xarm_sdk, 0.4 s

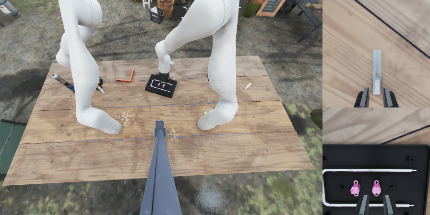R 395 -45 77, 0 0 -100, -36 -93 -1, 22. L 376 473 60, 0 0 -100, 59 -80 0, 21. Camera -104 -3 800, 36 -2 -93, -5 -100 0
right.set_servo_cartesian([395.1, -44.9, 77.1, -179.7, -0.2, -21.0])
right.set_gripper_position(216)
left.set_servo_cartesian([375.9, 473.1, 59.6, 179.9, 0.0, 36.5])
left.set_gripper_position(205)

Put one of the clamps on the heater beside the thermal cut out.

right.set_servo_cartesian([395.0, -45.1, 76.8, -179.7, -0.2, -21.0])
left.set_servo_cartesian([376.0, 473.1, 55.5, 179.9, 0.0, 36.5])
